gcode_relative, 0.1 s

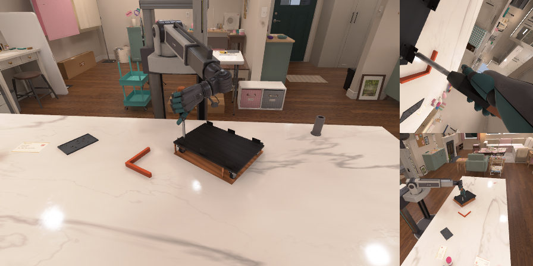R 660 112 231, -14 -96 -25, 99 -13 -8, 0, tips 65 96 79, 21 40 85, 5 32 79, -11 31 74, -28 38 72. Base. Camera 1412 296 573, -85 -8 -52, -9 100 -1

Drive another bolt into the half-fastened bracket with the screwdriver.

G91 G1 X-0.1 Y1.7 Z-0.9
